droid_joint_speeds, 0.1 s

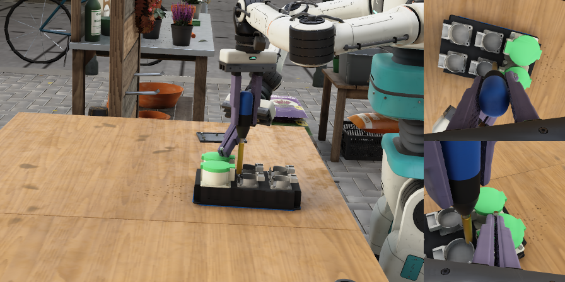R joints 76 18 -113 93 29 -17 -128, 483 135 867, 32 74 -59, 92 -40 1, 3. L joints 79 36 -79 104 82 -97 5, 442 145 953, 0 1 -100, 88 47 1, 36. Torso joints 406. Base. Camera 337 1789 1363, 10 -96 -27, -99 -12 6

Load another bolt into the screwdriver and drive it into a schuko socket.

[0.00, 0.00, 0.00, 0.00, 0.00, -0.01, 0.00, 1.00, 0.03, 0.01, 0.03, 0.02, 0.03, -0.04, 0.01, 0.79, 0.000, 0.000, 0.000, 0.00]
